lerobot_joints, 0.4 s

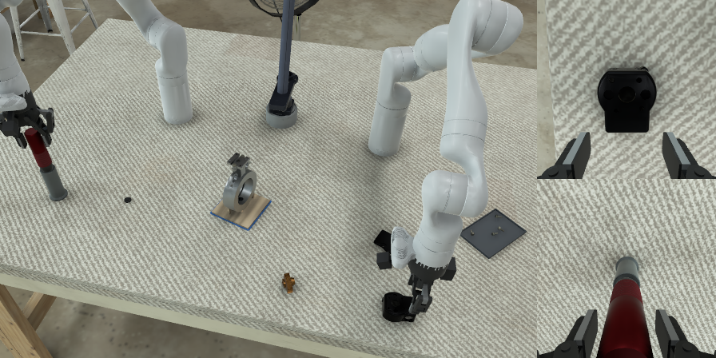R joints -30 26 -7 93 3 61 42, 474 -525 202, 0 1 -100, 34 -94 -1, 51. L joints -19 49 -18 77 16 56 84, 617 423 78, -1 0 -100, -100 -7 1, 62. Camera 1250 253 989, -69 -16 -70, -23 97 0
{"right_j1.pos": -30.5, "right_j2.pos": 26.5, "right_j3.pos": -7.1, "right_j4.pos": 92.9, "right_j5.pos": 3.1, "right_j6.pos": 61.3, "right_j7.pos": 42.2, "right_grip.pos": 59, "left_j1.pos": -19.1, "left_j2.pos": 49.4, "left_j3.pos": -17.8, "left_j4.pos": 77.1, "left_j5.pos": 16.1, "left_j6.pos": 56.5, "left_j7.pos": 84.1, "left_grip.pos": 72}

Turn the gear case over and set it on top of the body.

{"right_j1.pos": -30.5, "right_j2.pos": 26.5, "right_j3.pos": -7.1, "right_j4.pos": 92.9, "right_j5.pos": 3.1, "right_j6.pos": 61.3, "right_j7.pos": 42.2, "right_grip.pos": 59, "left_j1.pos": -19.0, "left_j2.pos": 51.5, "left_j3.pos": -17.3, "left_j4.pos": 78.4, "left_j5.pos": 16.5, "left_j6.pos": 53.1, "left_j7.pos": 83.5, "left_grip.pos": 72}
